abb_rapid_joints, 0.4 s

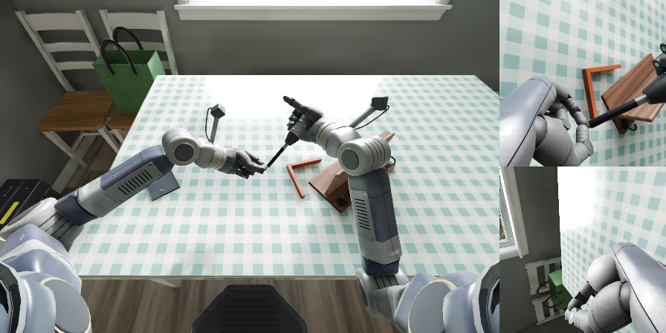R joints 37 24 -43 116 30 -59 133, 564 -103 264, 64 74 21, 59 -30 -75, 0, tips 16 21 124, 21 27 114, 6 40 75, -10 38 74, -22 37 72. L joints 43 58 -84 103 77 -54 92, 436 -48 142, -31 -90 -31, -76 4 65, 0, tips 17 -39 106, 19 -52 108, 7 -44 67, -10 -41 59, -21 -40 54. Torso joints 504. Base. Head 0 53. Camera 108 0 597, 60 0 -80, 0 -100 0
T_ROB_R: MoveAbsJ [37.3,24.1,-42.9,116.1,30.1,-59.0,132.7], vmax, fine, tool0;
T_ROB_R: g_MoveTo 0.0;
T_ROB_R: Set_thumb [15.5,21.4,124.0];
T_ROB_R: Set_index [21.4,26.7,113.7];
T_ROB_R: Set_middle [6.4,39.9,74.5];
T_ROB_R: Set_ring [-9.7,37.8,73.6];
T_ROB_R: Set_little [-22.0,36.7,72.4];
T_ROB_L: MoveAbsJ [43.1,57.7,-84.5,102.8,77.4,-54.3,92.1], vmax, fine, tool0;
T_ROB_L: g_MoveTo 0.0;
T_ROB_L: Set_thumb [17.1,-38.9,105.5];
T_ROB_L: Set_index [19.0,-51.6,108.3];
T_ROB_L: Set_middle [6.6,-44.3,66.6];
T_ROB_L: Set_ring [-9.6,-41.1,59.3];
T_ROB_L: Set_little [-21.4,-40.4,53.8];
Set_torso [504.0];
Set_base [0.0,0.0,0.0];
Set_head [0.0,53.0];

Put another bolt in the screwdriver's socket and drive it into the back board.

T_ROB_R: MoveAbsJ [40.7,21.9,-44.9,115.7,35.1,-54.6,127.8], vmax, fine, tool0;
T_ROB_R: Set_thumb [23.6,47.8,116.0];
T_ROB_R: Set_index [24.9,11.7,100.6];
T_ROB_R: Set_middle [6.5,40.2,69.8];
T_ROB_R: Set_ring [-9.9,40.1,66.3];
T_ROB_R: Set_little [-21.1,39.3,59.6];
T_ROB_L: MoveAbsJ [43.1,57.7,-84.6,102.8,77.3,-54.2,92.1], vmax, fine, tool0;
T_ROB_L: Set_thumb [17.6,-41.8,103.8];
T_ROB_L: Set_index [19.3,-48.7,106.7];
T_ROB_L: Set_middle [6.5,-43.9,66.6];
T_ROB_L: Set_ring [-10.0,-40.8,59.5];
T_ROB_L: Set_little [-21.1,-40.4,53.7];
Set_torso [505.1];
